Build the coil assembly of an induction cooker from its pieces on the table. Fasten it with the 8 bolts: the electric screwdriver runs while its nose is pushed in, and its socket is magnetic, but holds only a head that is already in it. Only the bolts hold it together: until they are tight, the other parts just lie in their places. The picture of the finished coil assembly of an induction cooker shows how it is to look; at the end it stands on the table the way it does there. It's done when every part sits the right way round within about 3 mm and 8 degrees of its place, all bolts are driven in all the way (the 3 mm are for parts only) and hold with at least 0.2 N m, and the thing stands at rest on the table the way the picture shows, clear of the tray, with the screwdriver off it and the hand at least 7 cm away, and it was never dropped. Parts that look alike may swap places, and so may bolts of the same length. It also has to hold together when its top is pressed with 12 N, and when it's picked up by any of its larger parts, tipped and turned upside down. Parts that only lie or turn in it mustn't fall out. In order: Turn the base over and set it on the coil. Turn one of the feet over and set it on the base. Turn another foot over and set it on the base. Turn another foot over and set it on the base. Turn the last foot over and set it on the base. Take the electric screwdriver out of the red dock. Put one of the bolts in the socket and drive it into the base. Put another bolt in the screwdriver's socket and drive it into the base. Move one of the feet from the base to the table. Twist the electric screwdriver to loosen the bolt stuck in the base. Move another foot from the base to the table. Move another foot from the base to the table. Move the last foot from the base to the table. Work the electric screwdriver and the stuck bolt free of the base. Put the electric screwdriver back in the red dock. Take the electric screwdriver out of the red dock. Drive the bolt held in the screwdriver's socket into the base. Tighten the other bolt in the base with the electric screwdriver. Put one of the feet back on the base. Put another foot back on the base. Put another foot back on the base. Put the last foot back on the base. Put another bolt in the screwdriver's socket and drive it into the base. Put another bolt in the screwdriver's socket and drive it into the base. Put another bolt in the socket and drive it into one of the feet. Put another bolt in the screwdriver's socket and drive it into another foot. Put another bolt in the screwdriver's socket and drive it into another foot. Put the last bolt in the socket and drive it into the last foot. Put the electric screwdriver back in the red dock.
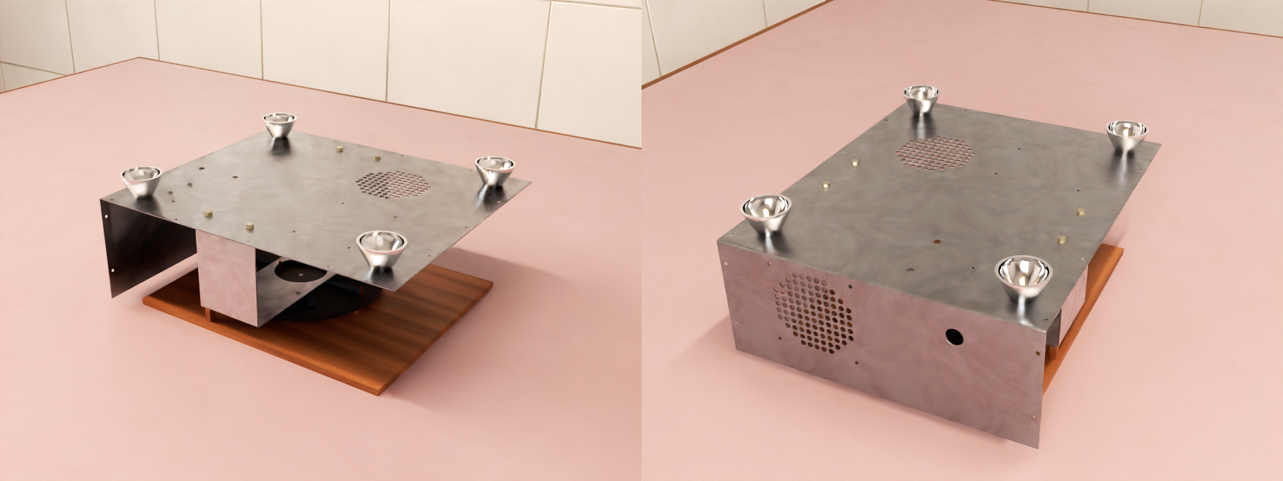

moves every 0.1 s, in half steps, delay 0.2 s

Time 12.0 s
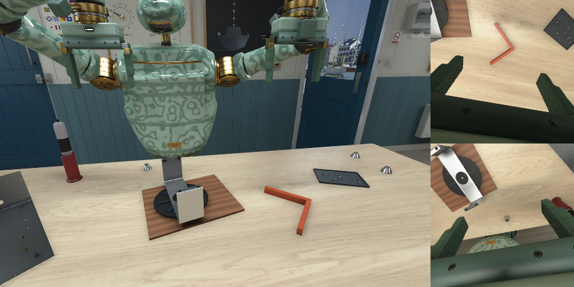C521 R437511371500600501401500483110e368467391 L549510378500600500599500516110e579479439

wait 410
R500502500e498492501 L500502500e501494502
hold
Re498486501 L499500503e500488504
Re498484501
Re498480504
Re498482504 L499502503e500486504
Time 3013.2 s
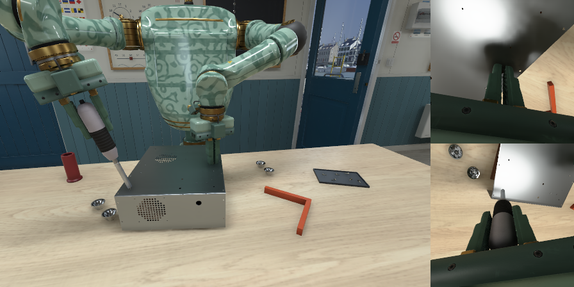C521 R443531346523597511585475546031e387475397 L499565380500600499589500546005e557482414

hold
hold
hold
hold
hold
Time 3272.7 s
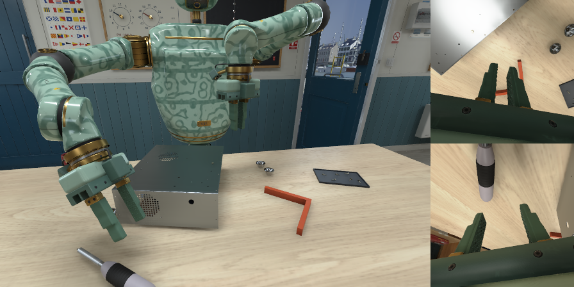C521 R463571318548584475524515596052e397503388 L517541384500600500582500557016e575467424

R486526473509524483500
R488526477508520486500
R492524484507512491500
R496522493502506496500
R497514499
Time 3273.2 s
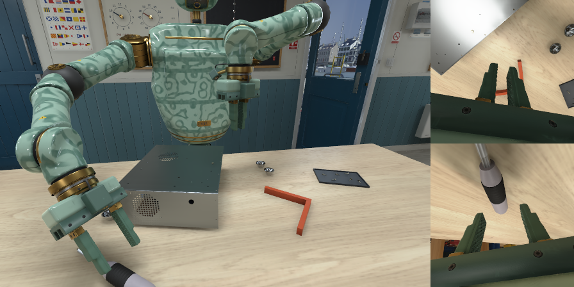C521 R461579312554580472544502590052e403511389 L517541384500600500582500557016e575467424

hold
hold
hold
hold
hold
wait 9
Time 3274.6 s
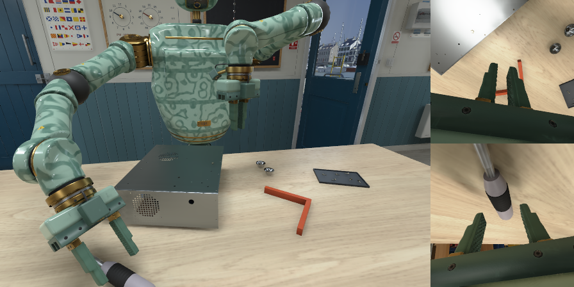C521 R460581311554579472545501589052e403512389 L517541384500600500582500557016e575467424

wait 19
R499502503
R499510503
R498520501
R498526501
R498530501
R501526502498500501500
R499520503
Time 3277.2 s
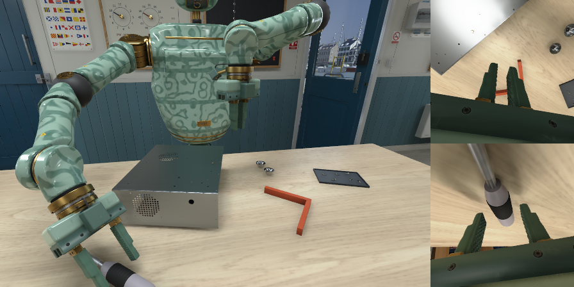C521 R460587311554579472545501589052e406515390 L517541384500600500582500557016e575467424

R498510501
R498504501500500500460
R501500502500500500460
R501498502500500500460
hold
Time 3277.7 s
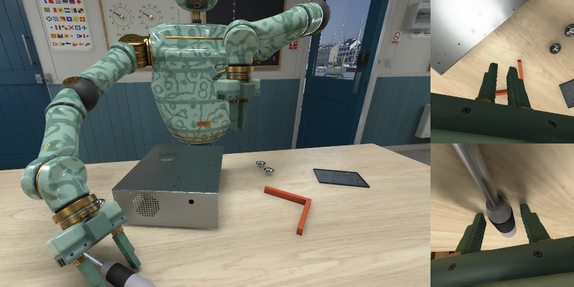C521 R460590312554579471545502589052e408517390 L517541384500600500582500557016e575467424

hold
R500498500500500500460
R501500502500500500469
hold
hold
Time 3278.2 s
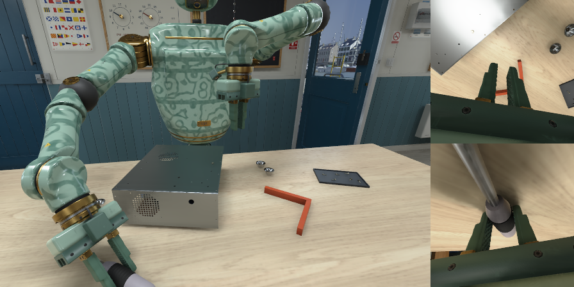C521 R460590312553579471545502589031e408517390 L517541384500600500582500557016e575467424

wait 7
R501494502
R501482502
R501466502
R498452501
R494448501503504501500
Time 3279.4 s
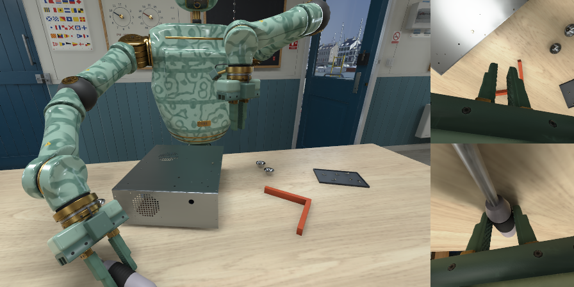C521 R460588312553580471545502589031e405515390 L517541384500600500582500557016e575467424

R487450505510514501500
R482458509515522502500e472472500
R478466511519526505500
R476470510519528505500
R474474511517530506500
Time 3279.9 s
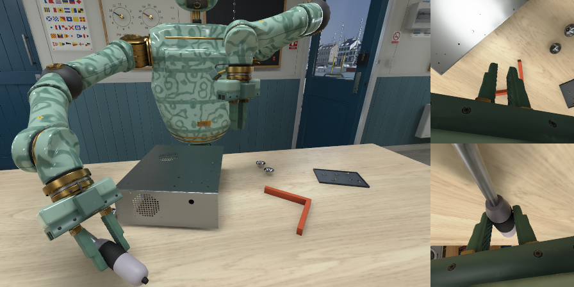C521 R457576313548583472556496583031e398507389 L517541384500600500582500557016e575467424

R474476511517532506500
R474478511517532506500
R476482510517532506500
R476484510516532507500
R472486512514532508500
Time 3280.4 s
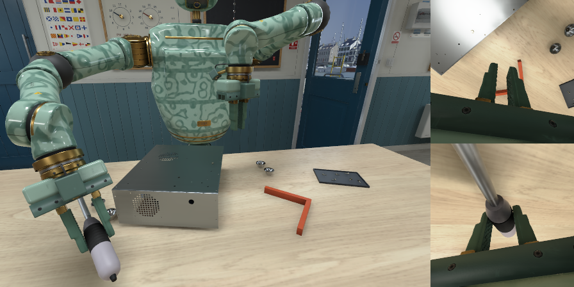C521 R450570316535590475578487561031e394499389 L517541384500600500582500557016e575467424

R471488510514532508500
R469492511514532508500
R469496514511534507500
R466502513510534508500
R465506512510534508500
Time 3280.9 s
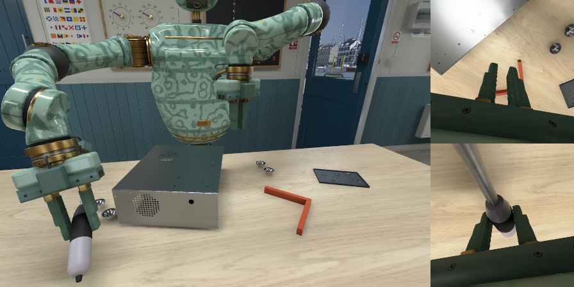C521 R441568319519596479595487528031e392495389 L517541384500600500582500557016e575467424

R464508514510534508500
R466508518508534509500
R466508518506534510500
R465506516506534510500
R464506514503536510500
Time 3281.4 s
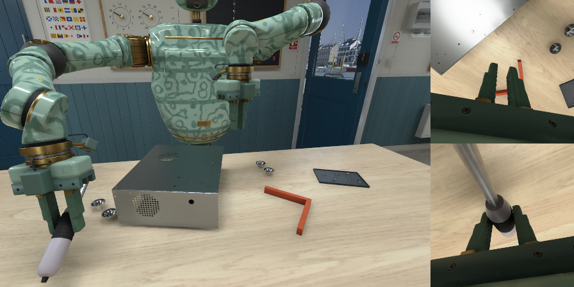C521 R432571322506598483600494498031e391494390 L517541384500600500582500557016e575467424

R465506516503536510500
R466506518503534510500
R465504516502534511500
R464504514500534512500
R463502515500534512500
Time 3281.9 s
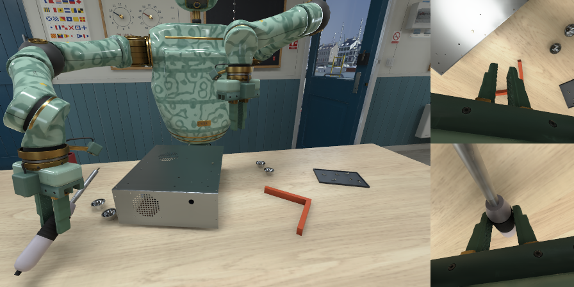C521 R421573326489599487592505461031e389494390 L517541384500600500582500557016e575467424

R463502515500534512500
R464504514498534513500
R465506516498534513500
R465506516496534512500
R464504514494534513500
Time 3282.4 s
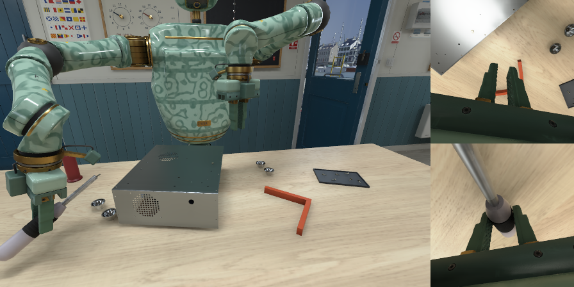C521 R411575330475596492573514433031e388494391 L517541384500600500582500557016e575467424

R464502514494532513500
R466504513494532513500
R466506513492534514500
R466504513492532514500
R466504513490532515500
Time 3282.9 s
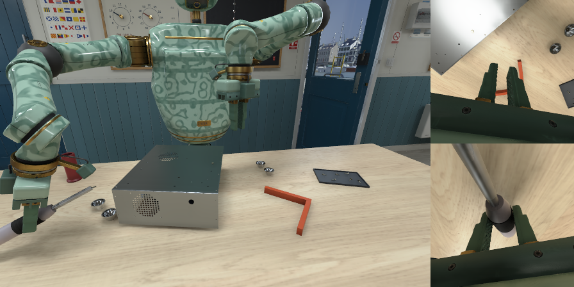C521 R402577333462593496548516414031e388495391 L517541384500600500582500557016e575467424

R468506512490532515500
R470506513489530516500e510502494
R472506512489530516500
R470508513489530516500
R472514515488528514500
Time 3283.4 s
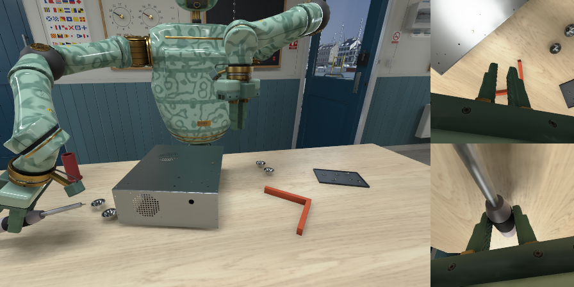C521 R392580337448585502514511402031e389497391 L517541384500600500582500557016e575467424

R478518513488522512500
R484524512492514510500
R494524506496506505500
R499520503499502503500
R502508499
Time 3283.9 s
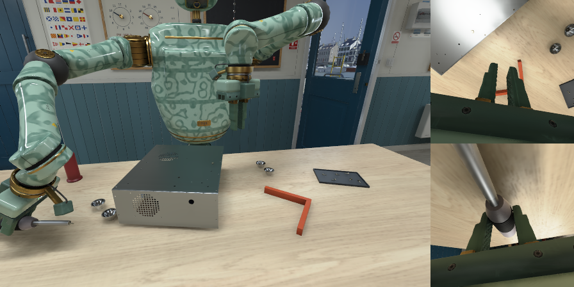C521 R387585339440580505496503400031e392502391 L517541384500600500582500557016e575467424

hold
hold
hold
hold
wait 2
R499498503
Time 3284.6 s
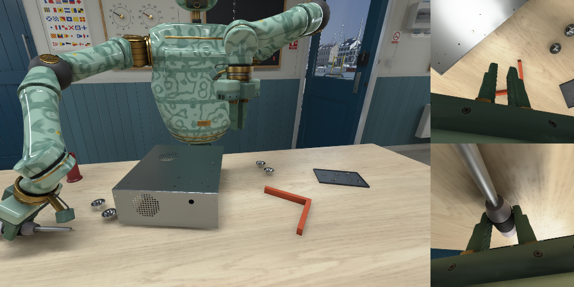C521 R387587339440580505495503400031e393503390 L517541384500600500582500557016e575467424

hold
hold
hold
hold
hold
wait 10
